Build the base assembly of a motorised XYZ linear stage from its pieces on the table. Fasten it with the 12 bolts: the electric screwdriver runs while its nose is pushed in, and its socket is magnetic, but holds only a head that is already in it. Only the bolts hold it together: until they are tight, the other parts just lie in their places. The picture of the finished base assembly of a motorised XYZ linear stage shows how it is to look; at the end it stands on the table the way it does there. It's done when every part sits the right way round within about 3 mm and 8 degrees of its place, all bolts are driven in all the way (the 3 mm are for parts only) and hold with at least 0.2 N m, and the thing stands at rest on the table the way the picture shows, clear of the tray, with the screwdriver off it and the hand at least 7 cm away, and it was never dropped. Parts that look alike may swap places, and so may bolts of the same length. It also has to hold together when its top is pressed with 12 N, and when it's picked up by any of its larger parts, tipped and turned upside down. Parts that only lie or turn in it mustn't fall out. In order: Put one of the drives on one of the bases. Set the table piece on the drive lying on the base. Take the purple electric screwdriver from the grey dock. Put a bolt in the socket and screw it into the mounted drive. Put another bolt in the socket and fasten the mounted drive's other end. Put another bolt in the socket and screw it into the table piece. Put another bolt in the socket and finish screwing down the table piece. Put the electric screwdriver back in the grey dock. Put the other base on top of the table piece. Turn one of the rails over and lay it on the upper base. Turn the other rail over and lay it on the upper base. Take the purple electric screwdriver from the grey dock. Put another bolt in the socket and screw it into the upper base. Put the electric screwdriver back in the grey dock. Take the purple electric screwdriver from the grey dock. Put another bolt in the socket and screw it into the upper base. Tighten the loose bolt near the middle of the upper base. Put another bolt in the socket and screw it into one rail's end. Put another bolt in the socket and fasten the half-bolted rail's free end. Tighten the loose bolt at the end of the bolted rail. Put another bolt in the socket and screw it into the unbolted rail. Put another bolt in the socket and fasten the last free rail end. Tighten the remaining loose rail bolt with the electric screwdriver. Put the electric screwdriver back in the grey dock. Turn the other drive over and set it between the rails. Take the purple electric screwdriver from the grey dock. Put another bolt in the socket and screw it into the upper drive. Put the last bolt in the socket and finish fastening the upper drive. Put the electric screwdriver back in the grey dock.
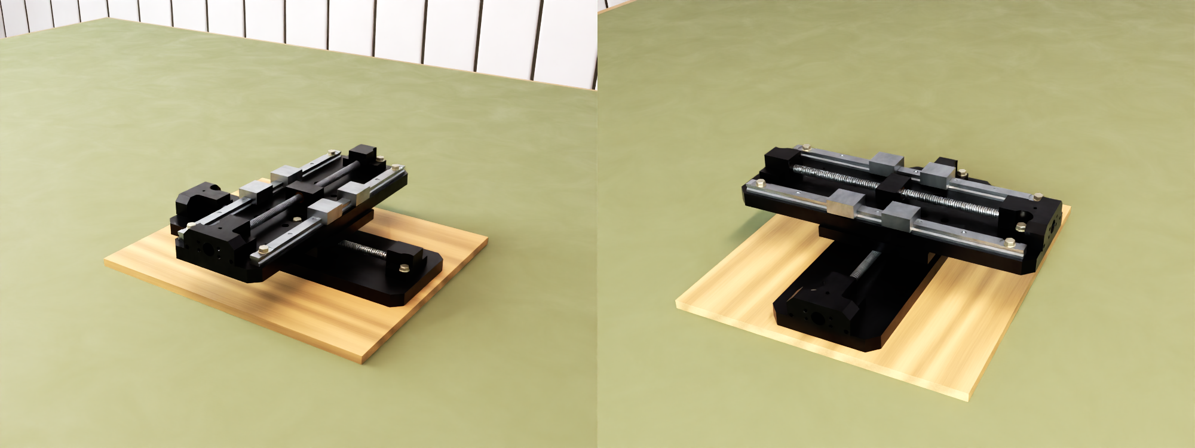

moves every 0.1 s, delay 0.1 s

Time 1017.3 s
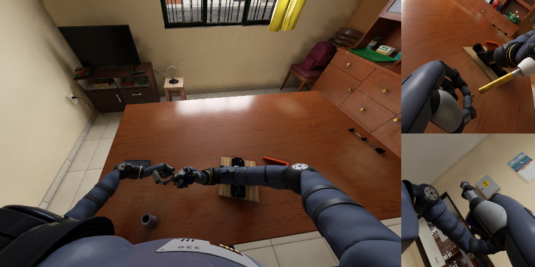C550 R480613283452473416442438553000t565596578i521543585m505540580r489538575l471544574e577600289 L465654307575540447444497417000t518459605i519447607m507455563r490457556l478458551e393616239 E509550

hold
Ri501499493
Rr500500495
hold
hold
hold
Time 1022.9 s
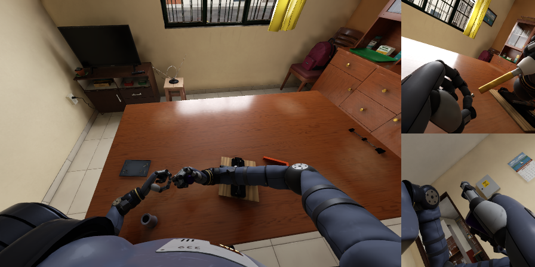C550 R480613283452473416442438553000t565596578i522542585m505539580r489537575l471543574e576600289 L465654308595530511500535406000t518459605i519447607m507455563r490457556l478458551e420621208 E509550

L501500499503495498500e506499495
hold
L500500500500498500500
L500500500500499500500
hold
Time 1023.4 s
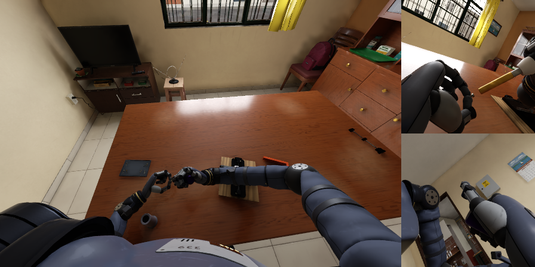C550 R480613283452473416442438553000t565596578i522542585m505539580r489537575l471543574e576600289 L465654308594527520508539408000t518459605i519447607m507455563r490457556l478458551e422621205 E509550

hold
hold
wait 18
L501499500502501499500
L502498500504503497500e495502507
L502498500504505496500
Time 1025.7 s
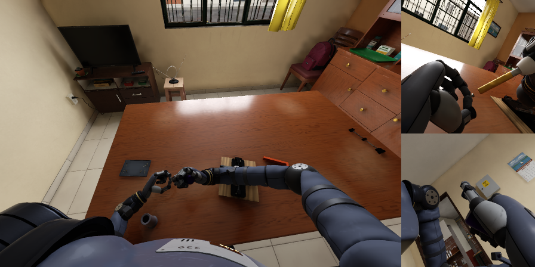C550 R480613283452473416442438553000t565596578i522542585m505539580r489537575l471543574e577600289 L466654308595526520508541409000t518459605i519447607m507455563r490457556l478458551e423621206 E509550

L501498499504505495500e492503510
L501497499504504495500
L501497499503504495500
L502497499503503496500
L502498500502502498500
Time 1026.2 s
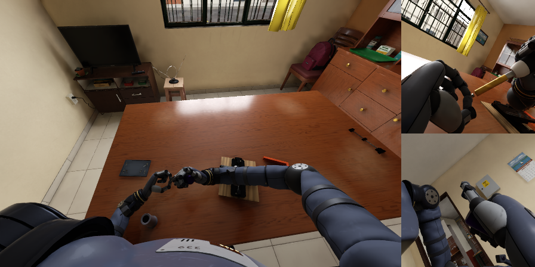C550 R480613283452473416442438553000t565596578i522542585m505539580r489537575l471543574e577600289 L466652307598516513504547412000t518459605i519447607m507455563r490457556l478458551e420623210 E509550

L502499500501501499500
L501499499
hold
L500499500
L501499501
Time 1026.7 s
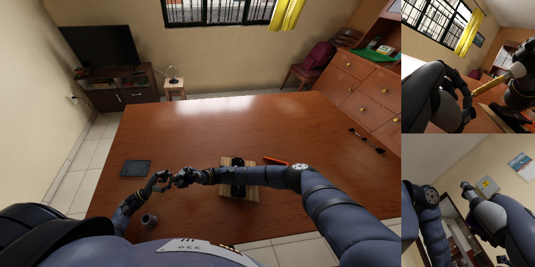C550 R480613283452473416442438553000t565596578i522542585m505539580r489537575l471543574e577600289 L467651307598514512504548412000t518459605i519447607m507455563r490457556l478458551e421623211 E509550

L501499501
hold
L501499500
L501499500499499501500
L501499500498498503500
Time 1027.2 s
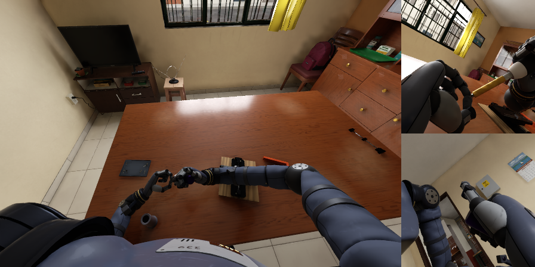C550 R480613283452473416442438553000t565596578i522542585m505539580r489537575l471543574e577600289 L467651307598515513504548412000t517459605i519447607m507455563r490457556l478458551e421623211 E509550

L500499499497497504500
L499499498497496505500
L499499498497496505500
L500500498497496505500
L500499499497498504500
